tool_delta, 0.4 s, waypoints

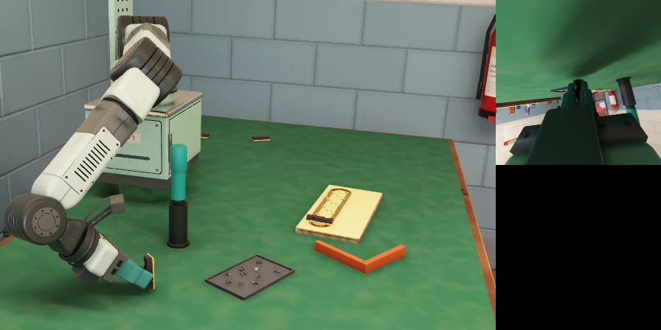R -167 518 958, 63 64 44, -57 0 82, 13. Camera 552, 1 31 95, 100 -4 0

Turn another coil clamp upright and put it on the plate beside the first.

R440496528506514506496
